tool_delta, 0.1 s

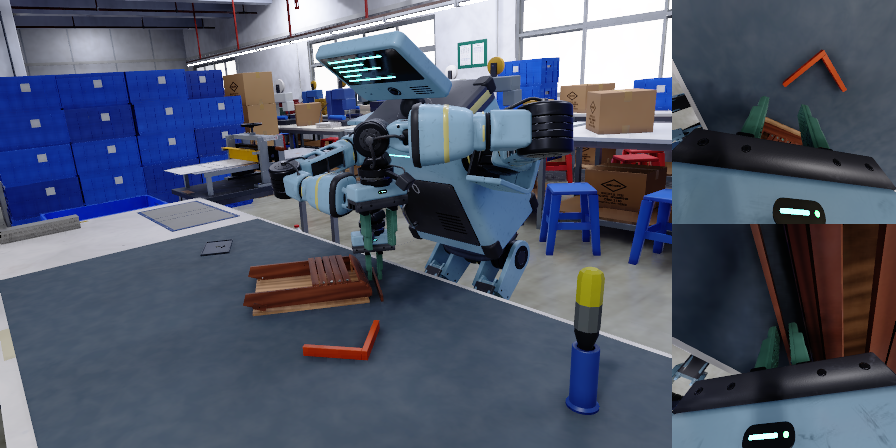R 66 496 1251, 0 100 0, -100 0 -6, 15. L 66 307 956, 0 100 0, -93 1 -37, 42. Base. Camera 513, -2 27 96, 100 8 0

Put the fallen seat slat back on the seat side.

R500499500500500500485 L500500500
